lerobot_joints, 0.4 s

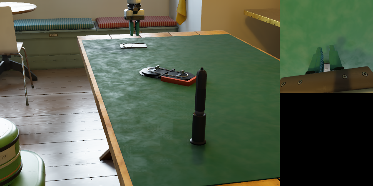R joints -84 79 105 116 106 81 51, 729 254 112, 0 0 -100, -100 -7 0, 19. Torso joints 434. Base. Camera 336 -1912 578, 18 92 -34, 98 -19 0
{"j1.pos": -83.8, "j2.pos": 79.3, "j3.pos": 105.2, "j4.pos": 115.9, "j5.pos": 106.4, "j6.pos": 81.1, "j7.pos": 51.1, "grip.pos": 20, "t1.pos": 434.3, "forward.pos": 0.0, "left.pos": 0.0, "turn_left.pos": 0.0}

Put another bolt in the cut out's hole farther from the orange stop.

{"j1.pos": -87.2, "j2.pos": 76.6, "j3.pos": 103.4, "j4.pos": 103.0, "j5.pos": 106.4, "j6.pos": 80.4, "j7.pos": 36.3, "grip.pos": 20, "t1.pos": 433.0, "forward.pos": 0.0, "left.pos": 0.0, "turn_left.pos": 0.0}
